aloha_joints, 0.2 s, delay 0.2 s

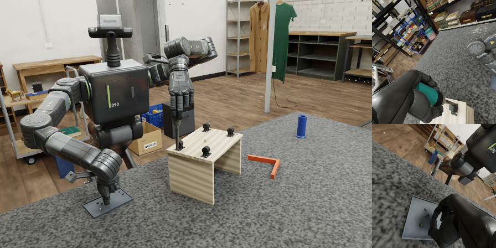R joints 87 36 -91 64 -69 107 44, 487 -261 13, 0 0 -100, -97 24 0, 0, tips 18 39 107, 19 52 108, 7 44 66, -10 41 59, -22 41 54. L joints 124 17 -97 76 96 -64 33, 588 -19 299, -2 -1 -100, -86 50 1, 29, tips 15 -20 124, 24 -64 125, 6 -64 125, -10 -40 62, -21 -40 55. Torso joints 203. Base. Camera 1336 -492 600, -77 53 -35, 57 82 -4
[2.159, 0.290, -1.699, 1.331, 1.671, -1.118, 0.569, 0.30, 0.015, -0.020, 0.124, 0.024, -0.064, 0.125, 0.006, -0.064, 0.125, -0.010, -0.040, 0.062, -0.021, -0.040, 0.055, 1.521, 0.621, -1.591, 1.117, -1.206, 1.866, 0.774, 0.00, 0.018, 0.039, 0.107, 0.019, 0.052, 0.108, 0.007, 0.044, 0.066, -0.010, 0.041, 0.059, -0.022, 0.041, 0.054, 0.203, 0.000, 0.000, 0.000]

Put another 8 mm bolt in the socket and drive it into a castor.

[2.154, 0.290, -1.704, 1.336, 1.668, -1.116, 0.570, 0.15, 0.017, -0.047, 0.117, 0.022, -0.049, 0.121, 0.005, -0.053, 0.120, -0.010, -0.040, 0.059, -0.021, -0.041, 0.053, 1.521, 0.620, -1.591, 1.116, -1.206, 1.866, 0.773, 0.00, 0.018, 0.042, 0.105, 0.019, 0.048, 0.105, 0.007, 0.045, 0.066, -0.011, 0.042, 0.059, -0.021, 0.040, 0.054, 0.203, 0.000, 0.000, 0.000]
